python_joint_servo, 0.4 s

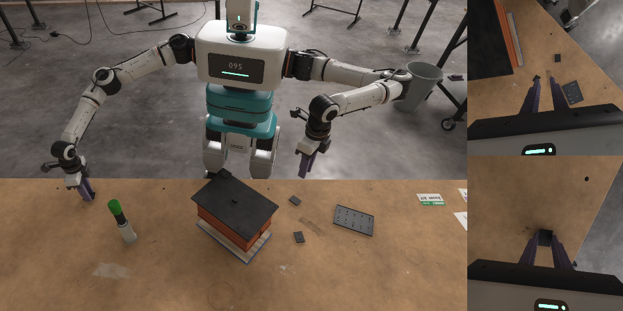R joints 70 53 -96 48 -85 66 -119, 515 -524 775, 0 0 -100, -92 -40 0, 31. L joints 111 65 -101 115 -79 94 -67, 399 301 1037, 0 0 -100, -90 44 0, 24. Torso joints 399. Base. Camera 1069 207 1767, -67 -15 -72, -24 97 2
right.servo_j([1.228, 0.919, -1.673, 0.832, -1.475, 1.150, -2.073])
right.gripper.move(0.031)
left.servo_j([1.939, 1.139, -1.766, 2.006, -1.375, 1.634, -1.163])
left.gripper.move(0.024)
torso.move(0.399)
base.move(0.000, 0.000, 0.000)

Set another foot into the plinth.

right.servo_j([1.237, 0.930, -1.674, 0.854, -1.481, 1.156, -2.061])
right.gripper.move(0.021)
